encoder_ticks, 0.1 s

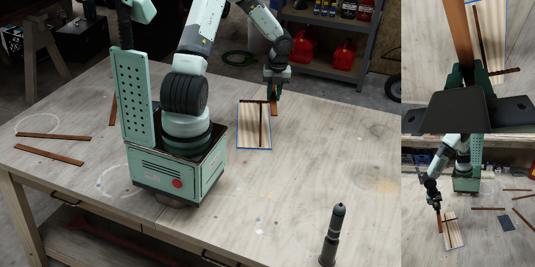R joints -10 40 -39 114 44 41 101, 420 -172 187, 3 4 -100, -36 93 3, 23. Camera -927 -554 1003, 72 37 -58, 45 -89 -1
1937,2507,1603,3343,2551,2515,3197,23

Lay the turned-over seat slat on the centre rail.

1862,2536,1597,3327,2538,2510,3275,0
